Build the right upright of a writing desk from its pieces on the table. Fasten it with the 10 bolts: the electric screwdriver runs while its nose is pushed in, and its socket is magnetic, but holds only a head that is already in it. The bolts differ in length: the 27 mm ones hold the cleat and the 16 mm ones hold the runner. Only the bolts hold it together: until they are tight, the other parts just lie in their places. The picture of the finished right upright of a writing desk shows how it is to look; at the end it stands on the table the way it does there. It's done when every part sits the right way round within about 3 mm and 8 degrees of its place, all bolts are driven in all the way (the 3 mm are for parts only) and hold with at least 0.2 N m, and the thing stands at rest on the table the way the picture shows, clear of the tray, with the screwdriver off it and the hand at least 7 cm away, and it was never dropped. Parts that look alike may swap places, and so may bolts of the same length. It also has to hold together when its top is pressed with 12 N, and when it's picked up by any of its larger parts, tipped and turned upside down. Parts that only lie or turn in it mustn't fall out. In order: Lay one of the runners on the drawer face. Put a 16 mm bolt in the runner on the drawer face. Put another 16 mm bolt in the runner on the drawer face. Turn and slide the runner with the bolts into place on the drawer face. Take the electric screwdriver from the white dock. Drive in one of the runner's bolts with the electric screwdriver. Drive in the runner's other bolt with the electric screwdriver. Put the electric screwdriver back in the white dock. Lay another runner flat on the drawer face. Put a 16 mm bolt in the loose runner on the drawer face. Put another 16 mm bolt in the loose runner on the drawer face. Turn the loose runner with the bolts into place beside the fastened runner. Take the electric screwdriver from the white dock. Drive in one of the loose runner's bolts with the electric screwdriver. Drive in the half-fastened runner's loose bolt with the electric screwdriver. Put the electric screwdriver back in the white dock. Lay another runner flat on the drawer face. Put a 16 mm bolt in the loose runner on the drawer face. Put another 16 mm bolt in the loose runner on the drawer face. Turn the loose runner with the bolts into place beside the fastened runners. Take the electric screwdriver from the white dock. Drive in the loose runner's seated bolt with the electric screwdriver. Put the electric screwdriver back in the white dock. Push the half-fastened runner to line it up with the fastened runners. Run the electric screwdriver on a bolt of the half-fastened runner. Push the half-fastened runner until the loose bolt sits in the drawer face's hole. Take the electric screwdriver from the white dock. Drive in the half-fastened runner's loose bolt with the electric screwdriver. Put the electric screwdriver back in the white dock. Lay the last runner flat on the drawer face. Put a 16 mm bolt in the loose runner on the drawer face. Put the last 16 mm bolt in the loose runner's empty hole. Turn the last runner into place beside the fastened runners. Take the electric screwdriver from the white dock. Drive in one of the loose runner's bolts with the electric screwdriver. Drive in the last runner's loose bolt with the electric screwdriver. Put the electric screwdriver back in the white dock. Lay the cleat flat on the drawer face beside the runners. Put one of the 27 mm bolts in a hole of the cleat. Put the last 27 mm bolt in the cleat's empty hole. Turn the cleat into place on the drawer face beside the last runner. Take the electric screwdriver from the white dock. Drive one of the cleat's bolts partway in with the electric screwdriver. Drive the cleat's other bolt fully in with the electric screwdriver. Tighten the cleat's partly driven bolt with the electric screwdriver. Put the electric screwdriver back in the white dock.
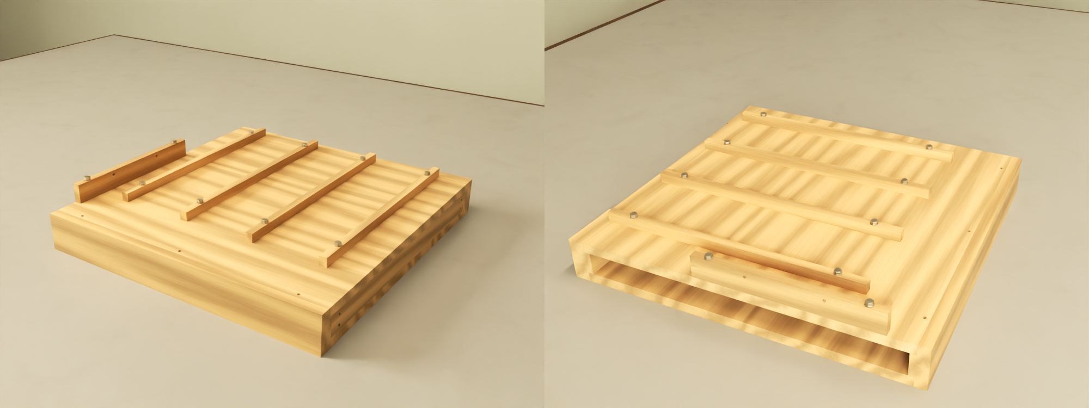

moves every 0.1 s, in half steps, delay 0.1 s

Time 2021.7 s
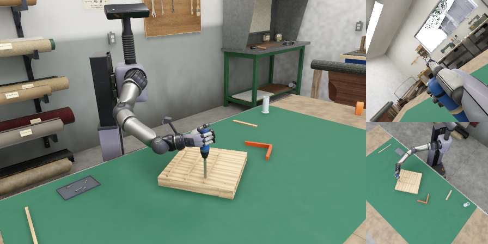C522 R525605494582485555555493417000t558579566i518542578m504536574r490539574e431604547

R500484504
hold
hold
hold
